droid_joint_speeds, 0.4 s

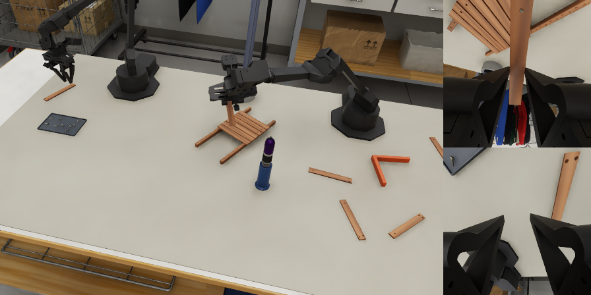R joints -59 -9 127 7 70 -40, 206 -672 91, 2 18 -98, -37 -91 -18, 36. L joints 53 46 36 35 106 85, 281 -16 165, -54 -19 -82, 40 -91 -5, 20. Camera 1261 138 887, -72 -12 -69, -21 98 4

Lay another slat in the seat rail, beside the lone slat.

[-0.17, 0.31, -0.12, -0.24, -0.49, -0.06, 0.46, 0.16, -0.02, 0.10, -0.52, -0.14, 0.44, 0.77]
